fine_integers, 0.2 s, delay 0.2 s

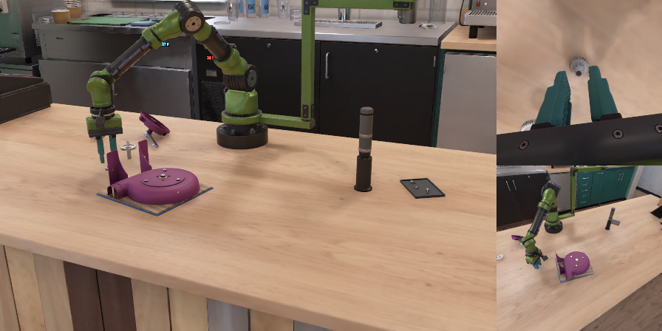R 376 -254 37, 0 0 -100, 71 -71 0, 24. Camera 1647 826 614, -84 -41 -36, -43 90 -2
37580,-25390,3725,-29024,-11978,-11,2404

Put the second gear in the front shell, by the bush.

37617,-25484,2799,-29031,-11978,-26,2104
